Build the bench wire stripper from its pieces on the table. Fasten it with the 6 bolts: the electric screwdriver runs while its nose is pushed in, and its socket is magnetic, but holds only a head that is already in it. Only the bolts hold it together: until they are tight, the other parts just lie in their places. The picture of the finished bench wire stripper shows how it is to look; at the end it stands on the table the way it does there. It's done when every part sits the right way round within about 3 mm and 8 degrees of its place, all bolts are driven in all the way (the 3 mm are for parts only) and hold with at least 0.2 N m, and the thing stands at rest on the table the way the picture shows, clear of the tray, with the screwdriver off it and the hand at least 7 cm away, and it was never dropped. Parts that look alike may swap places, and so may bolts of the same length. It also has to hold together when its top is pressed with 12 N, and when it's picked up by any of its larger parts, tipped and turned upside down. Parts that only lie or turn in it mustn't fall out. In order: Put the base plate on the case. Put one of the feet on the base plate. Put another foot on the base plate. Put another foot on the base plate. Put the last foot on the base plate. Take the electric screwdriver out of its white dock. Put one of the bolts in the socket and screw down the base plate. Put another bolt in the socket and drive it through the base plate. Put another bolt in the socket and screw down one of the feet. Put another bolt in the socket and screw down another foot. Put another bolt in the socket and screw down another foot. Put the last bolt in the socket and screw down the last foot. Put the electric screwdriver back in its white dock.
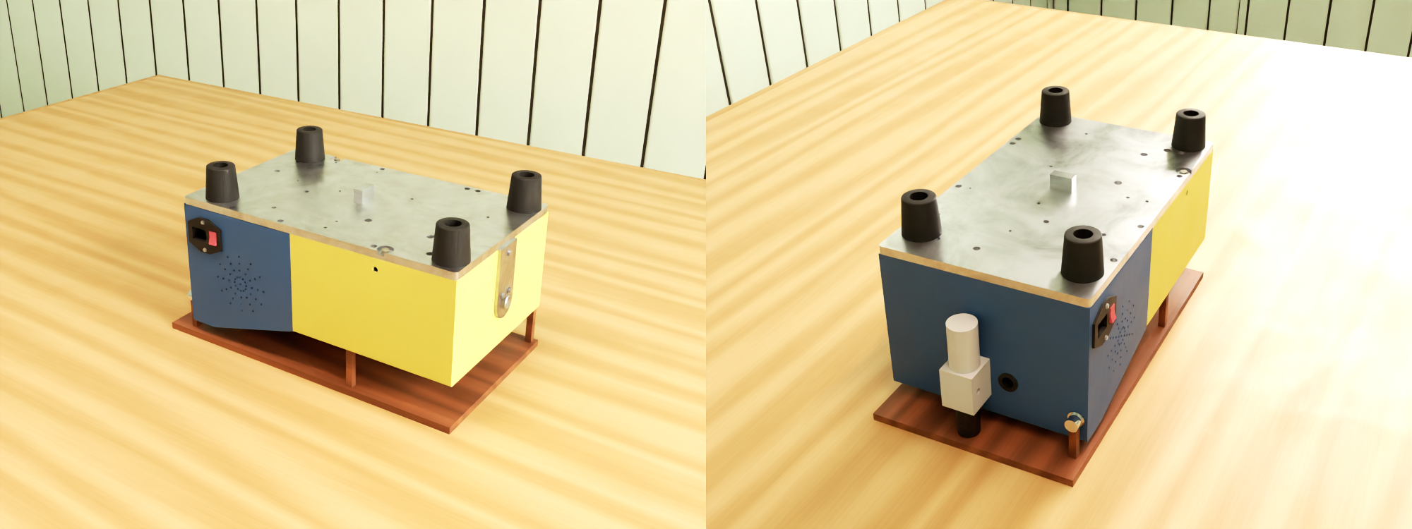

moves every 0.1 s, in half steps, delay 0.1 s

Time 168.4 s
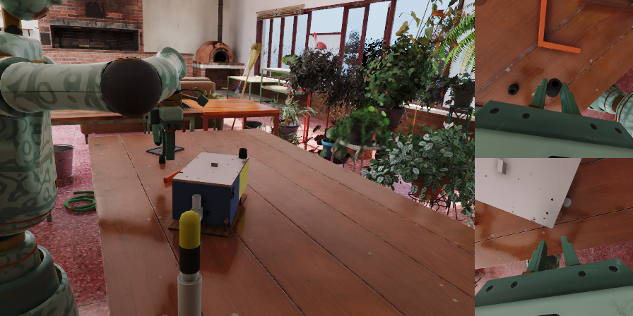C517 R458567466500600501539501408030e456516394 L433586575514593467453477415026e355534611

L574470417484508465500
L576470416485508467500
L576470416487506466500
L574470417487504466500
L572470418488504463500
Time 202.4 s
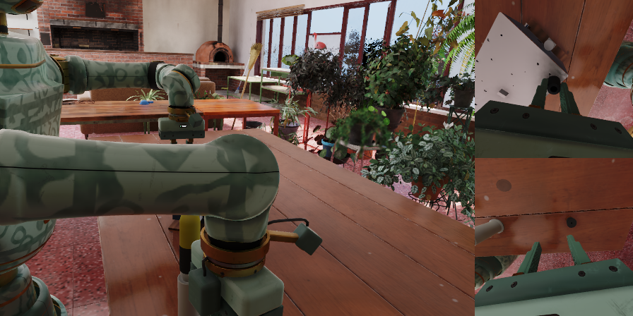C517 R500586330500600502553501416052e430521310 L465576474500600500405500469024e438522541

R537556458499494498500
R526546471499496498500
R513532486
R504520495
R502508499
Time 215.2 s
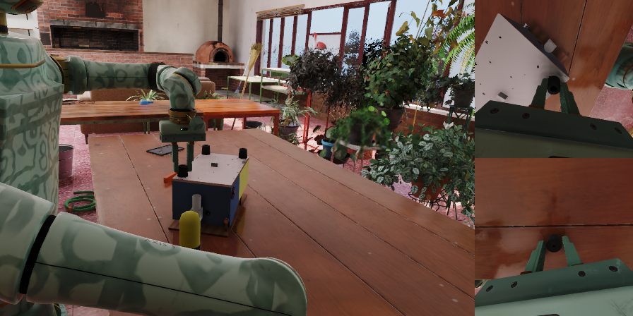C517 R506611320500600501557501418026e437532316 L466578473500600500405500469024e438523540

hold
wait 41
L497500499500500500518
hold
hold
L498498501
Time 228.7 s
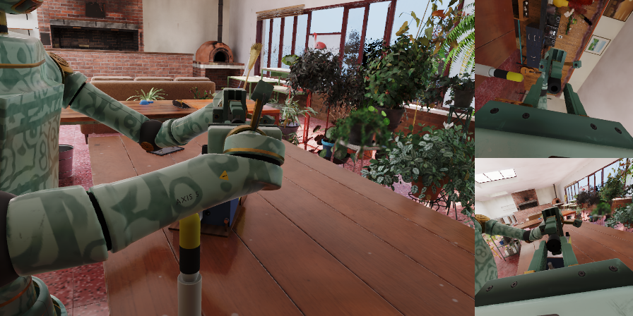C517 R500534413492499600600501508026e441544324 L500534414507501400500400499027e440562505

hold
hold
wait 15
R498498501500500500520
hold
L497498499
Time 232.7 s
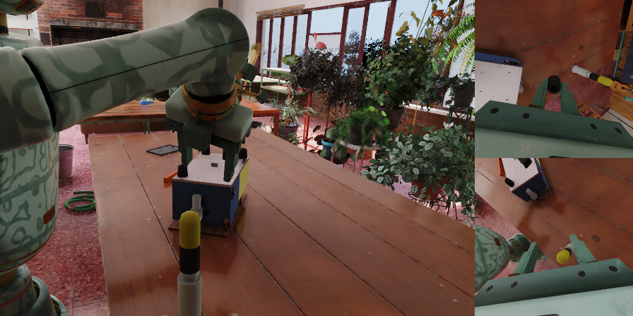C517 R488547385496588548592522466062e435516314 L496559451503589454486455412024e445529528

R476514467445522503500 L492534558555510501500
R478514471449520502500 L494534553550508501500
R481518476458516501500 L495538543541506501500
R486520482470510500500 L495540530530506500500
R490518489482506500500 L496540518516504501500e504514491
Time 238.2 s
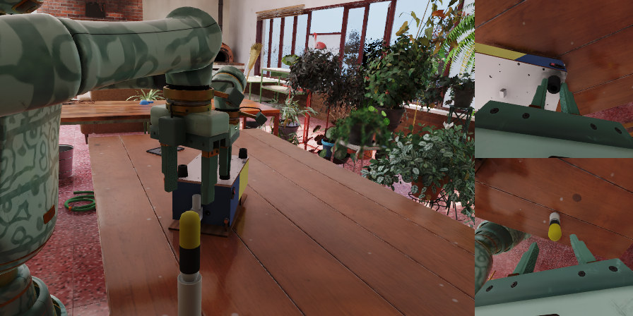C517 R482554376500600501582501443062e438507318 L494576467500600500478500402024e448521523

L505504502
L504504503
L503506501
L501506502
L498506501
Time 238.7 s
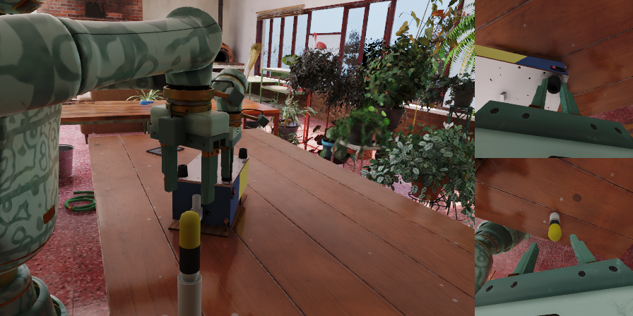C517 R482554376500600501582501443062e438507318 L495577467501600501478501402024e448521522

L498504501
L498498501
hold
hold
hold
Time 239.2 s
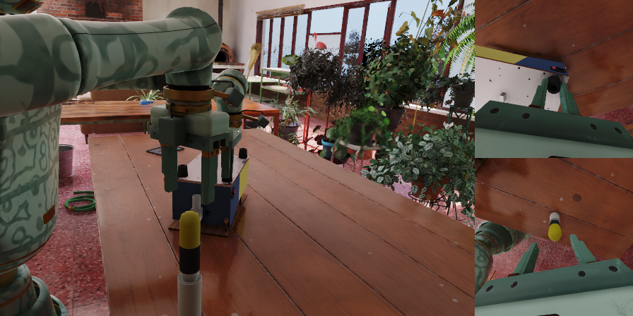C517 R482554376500600501582501443062e438507318 L495578467501600501478501402024e448521522

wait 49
R500502500
R499506498
R499514498
R501524497
R502534499
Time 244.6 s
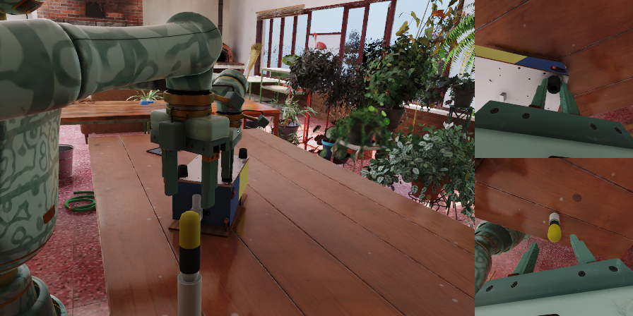C517 R482556376500600501582501443062e438508318 L495578467501600501478501402024e448521522

R502542499
R499548498
R500550500
R498548501
R498546501
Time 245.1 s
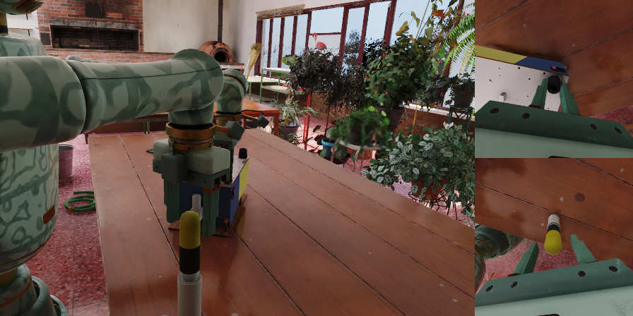C517 R482568376499600501582501443062e439514318 L495578467501600501478501402024e448521522

R498544501
R498540501
R498532501
R499522498
R500512500
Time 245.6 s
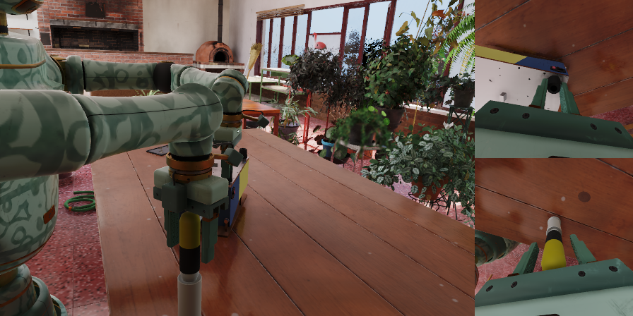C517 R482579376499600501582501443062e439519317 L495578467501600501478501402024e448521522

hold
R498500501
R497500499500500500460
R497500499500500500460
R500498500500500500460
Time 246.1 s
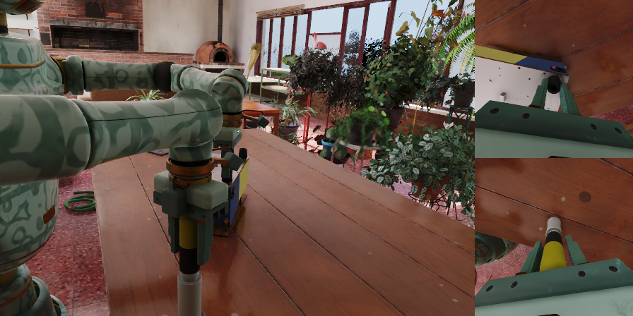C517 R482580376500600501582501443033e439520317 L495578467501600501478501402024e448521522

R500498500500500500490
R498498501500500500490
R498498501500500500490
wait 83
L498500501502500499518
hold
hold
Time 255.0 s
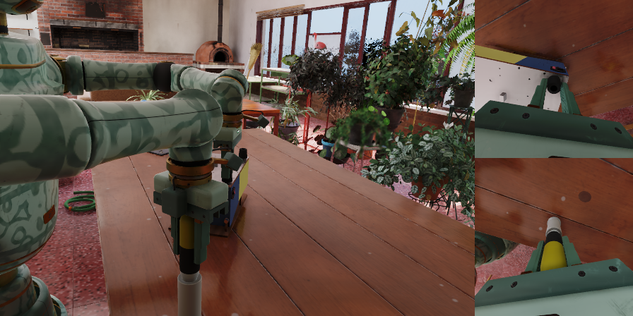C517 R482580376499600501582501443033e439520318 L495578467501600501478501402042e448521522

hold
R500494500 L500494500
R500486500 L499488498
R500470500 L497476499
R497452499 L494464501
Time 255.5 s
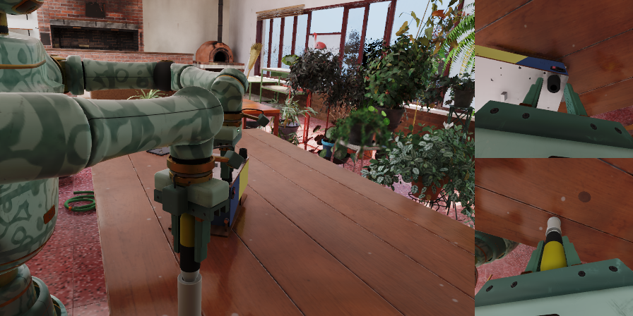C517 R482578376499600501582501443033e439519318 L495576467501600501478501402042e448521522

R498436501 L486452507500500500480
R498424501 L470448516
R500418500 L455446526498502501500
R498416501 L441448533
R497418504 L431454540500502500500
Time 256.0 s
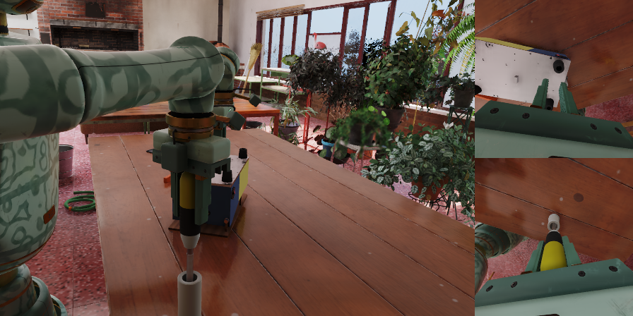C517 R482561376499600501582501443033e439512318 L488564471501600501477501403022e445514527

R499420507 L428464548500504500500
R502426517 L428476557
R505434536500498500500 L433490566499502503500
R509446556500494500500 L438504572499502503500
R514458576499494498500 L447518579501504502500
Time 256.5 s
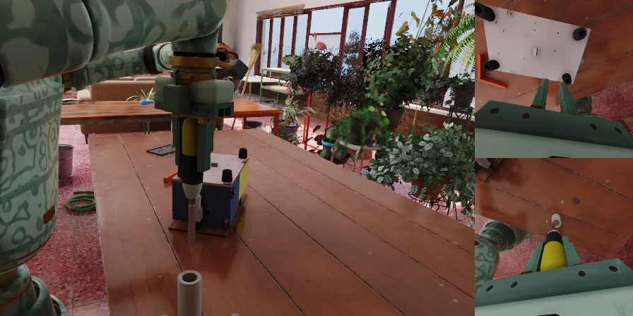C517 R483542381499600501583501444033e440502322 L471558485502600500475500403022e434510544

R517464590499494498500 L456530581
R518468596500492500500 L465538584501502502500
R517468599502492499500 L473544582499502503500
R517470597502492499500 L479550581501504502500
R517470595501492497500 L484554578
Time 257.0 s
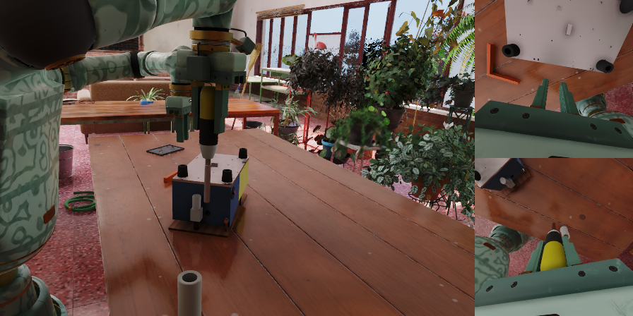C517 R488533405499600501586501449033e451495341 L462567506501600500472500404022e416515560

R517472593501492497500 L489560575500502500500
R516476584502494499500 L495564573
R513480568500496500500 L502568569500502500500
R510486545 L504570565
R507492521501498497500 L505570567
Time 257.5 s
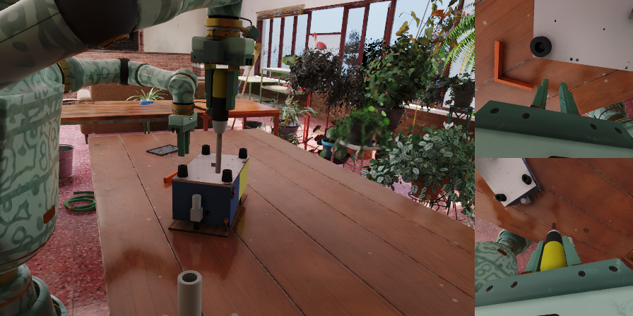C517 R492528426499600501589501454033e456489364 L460584525500600500470500405022e403522567

R504496507 L505564563502502499500
L506556555
L505546545
L503532532
R497496499 L500518518
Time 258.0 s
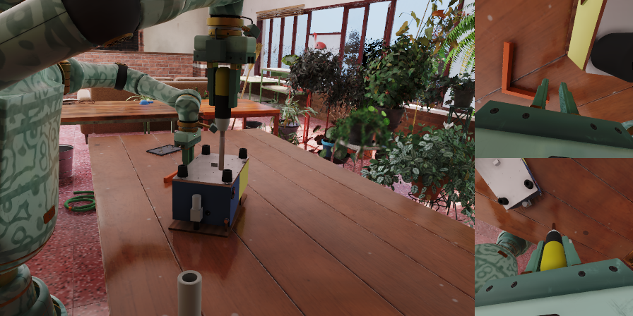C517 R493527428500600501589501455033e456489367 L462600540500600500469500405022e398527569

L501506506
hold
hold
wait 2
B500502501
B500507504
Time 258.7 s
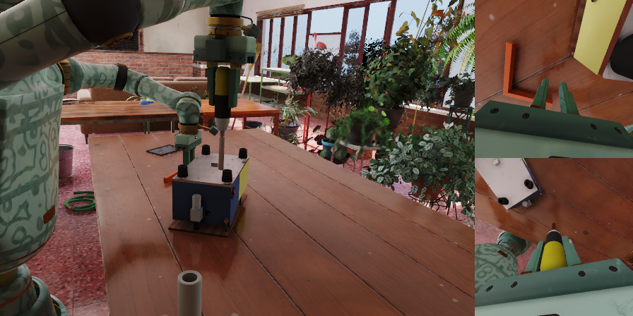C517 R492527428500600501589501455033e456489367 L462601541500600500469500405022e398527569

B500515508
L497500504 B500523512
B499531516
B499538520
B499544524
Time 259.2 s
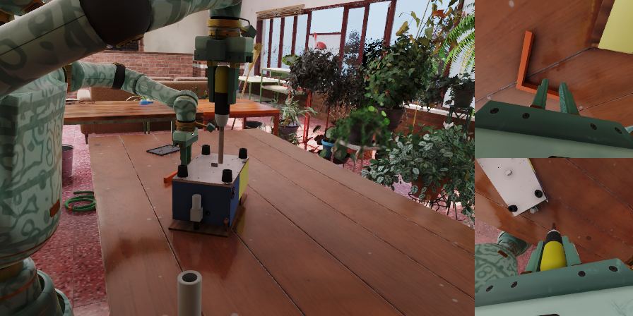C517 R492527442500600501591501458033e457489380 L457601554500600500473501404022e392527579

B498550527
B498554529
B498556530
B498558531
B498559531
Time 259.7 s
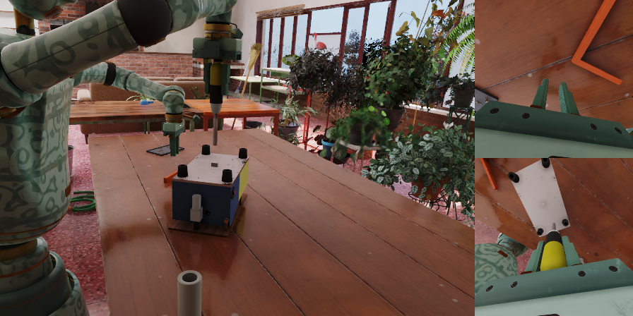C517 R486527481500600501594501467033e458489416 L441601589500600500482500402022e374527608

B498558531
B498556530
B498553528
B499548525
B499543523
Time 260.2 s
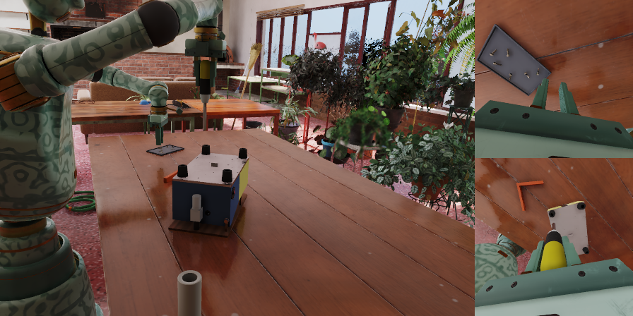C517 R476527524500600501597501478033e455489456 L419601627500600500493500400022e350527638

B499537520
B499530516
B500522511
R500498496 B500513507
hold
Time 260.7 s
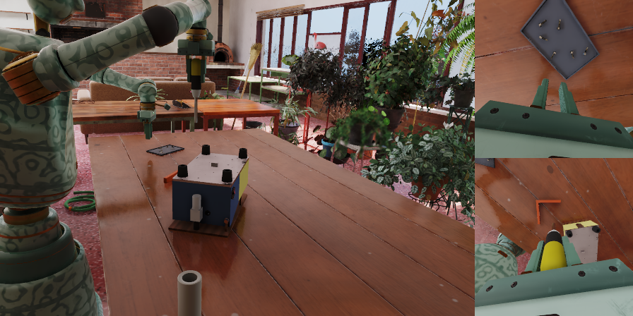C517 R467527550500600501599500484033e451489480 L404601648501600500500500400022e334527655

hold
hold
hold
hold
hold
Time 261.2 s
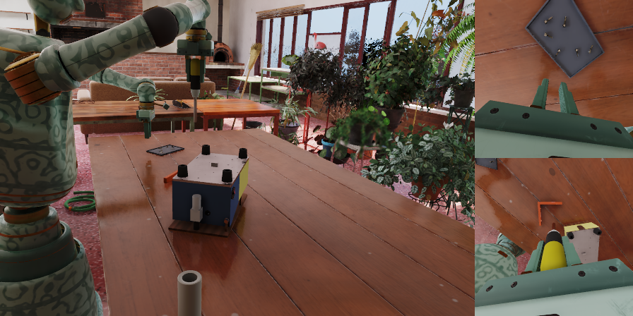C517 R466527551500600501599501485033e450489482 L403601649500600500500500400022e333527656

hold
hold
hold
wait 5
R499502498 L501500497500496500489
R500512500 L505500493500492500500
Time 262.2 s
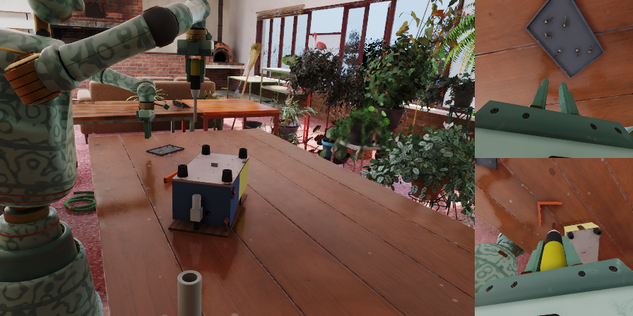C517 R466527551500600501599501484033e450489482 L403601649500600500500500400022e333527656

R502524499 L515500485500482500500
R504530498 L524502476500470500500
R504528498 L534504469500460500500
R502522499 L538504465500452500500
R502512499 L538508465500452500500
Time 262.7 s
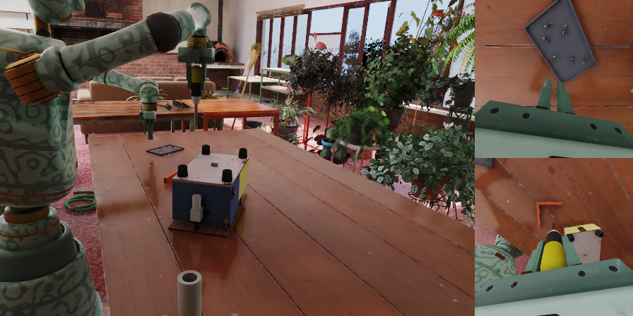C517 R467534551500600501599501484033e452493481 L408601645500600500521500402011e338529656

L534514466500456500500
L527522475499466498500
L516526483499478498500
L509524491500488500500
L503518496
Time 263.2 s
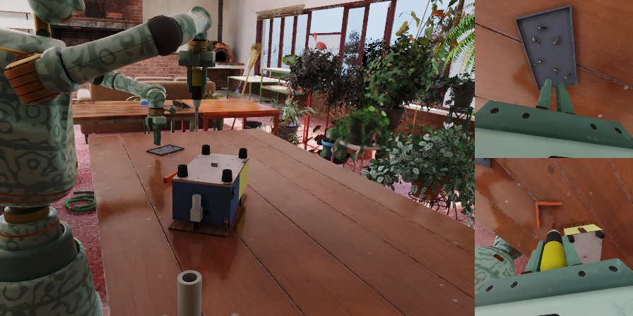C517 R468536551500600501599501484033e453494481 L416606638500600500553500415011e348533654

R497498499 L501512497
hold
hold
hold
hold
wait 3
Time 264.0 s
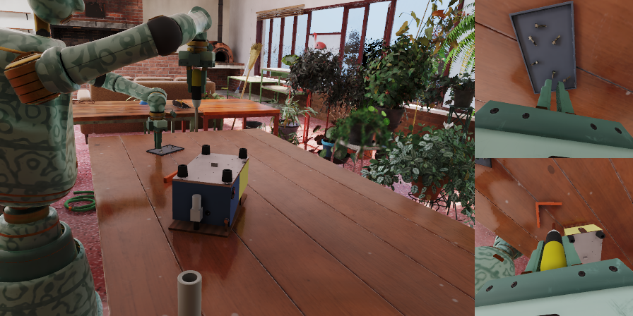C517 R468536551500600501599501484033e453494481 L417609637500600500554500416011e349534654

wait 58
L499500503502498499500
L502504504502496499500
L502506504500494500500
L502508504499494498500
L503508505499494498500
L502508504500494500500
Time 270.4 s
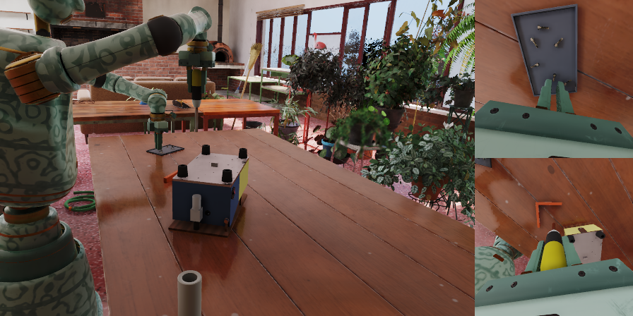C517 R468536551500600501599501484033e453494481 L417611638500600500558500418011e349535653

L501510502
L501510502
L500510500
L499510498
L497508499
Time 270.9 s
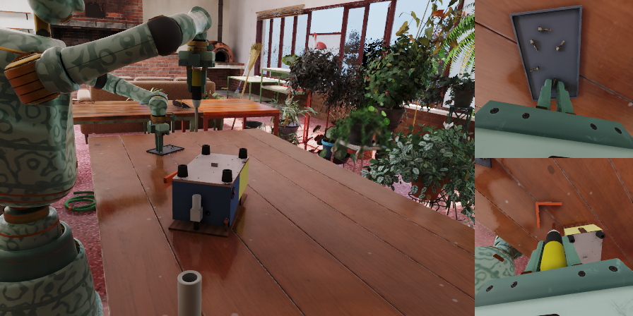C517 R468536551500600501599501484033e453494481 L418614639500600500560500420011e350537653

L499498498
hold
L500498500
hold
hold
hold
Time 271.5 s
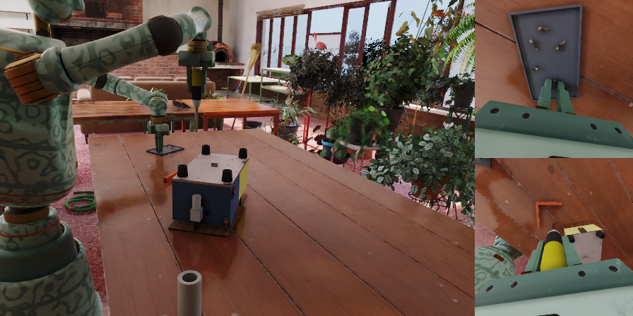C517 R468536551500600501599501484033e453494481 L418614639500600500560500420011e350537653

hold
hold
hold
hold
hold
hold
hold
hold
L497498499500500500489
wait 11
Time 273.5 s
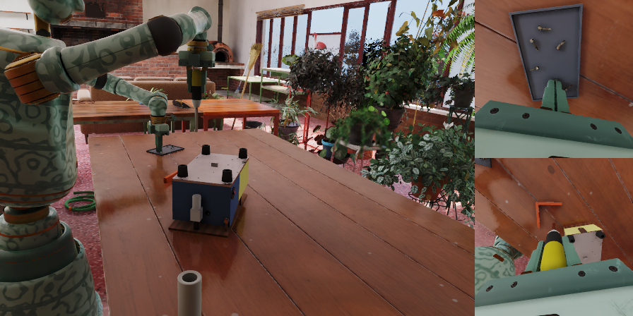C517 R468536551500600501599501484033e453494481 L417614639500600500560500420002e350537653

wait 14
R497500499 L500492500
R496506500 L500484500
R496514500 L503474492497504499500
R493520499 L509468482494508497500
R495520498 L518466466487518493500
R497518499 L527468452482526487500
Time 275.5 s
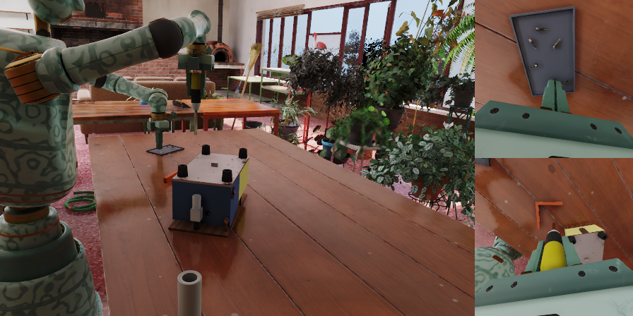C517 R467539551500600501599501484033e453496480 L418609637501600498557498418002e350535653

R500510500 L533474438477534482500
L539480428474538480500
L541482422472540476500
L541484422472540472500
R497498499 L543484422475540468500
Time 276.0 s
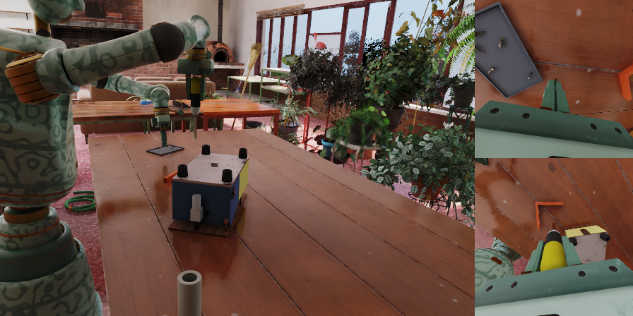C517 R467542551499600501599501484033e454497480 L428603621512596476528474408002e352537653

L543484422476540467500
L543482422477538465500
R499496498 L542482424478536462500
L541482422480534461500
L542480424481532458500
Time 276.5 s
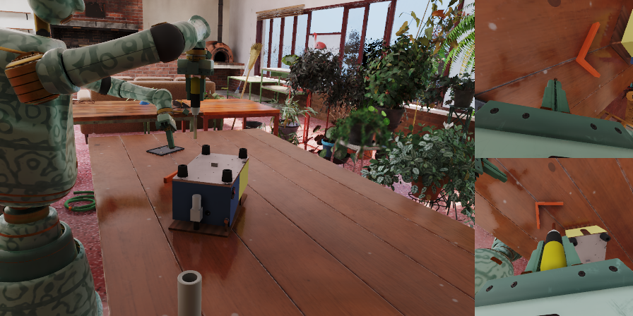C517 R467542551499600501599501484033e454498480 L439599601526583450484453413002e356543650

L540480425481530458500
L540480425481530456500
L540480425482528453500
L540480425484524452500
L540480425486522451500
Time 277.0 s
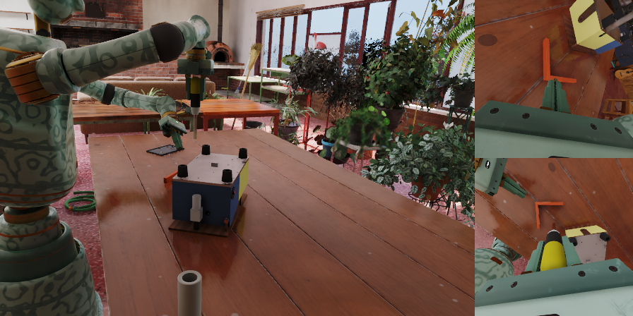C517 R467542551500600501599501484033e454497480 L450594581537560429443454431002e362553644

L540478425487520448500
L540478425487518448500
L540478425487514448500
L537480432486512451500
L532482441489508456500
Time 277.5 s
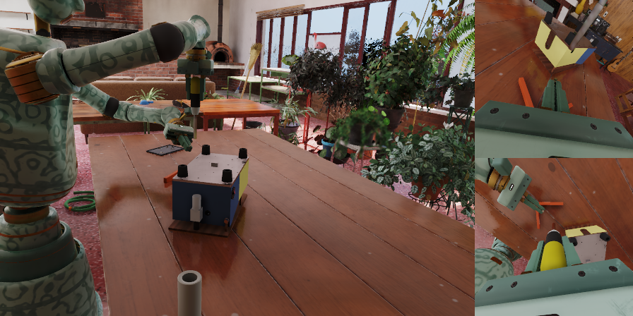C517 R467542551500600501599501484033e454497480 L461588562544533416417479448002e368567632

L524486454492504468500
L514490470495502478500
L506496486498502488500
L501498493
hold
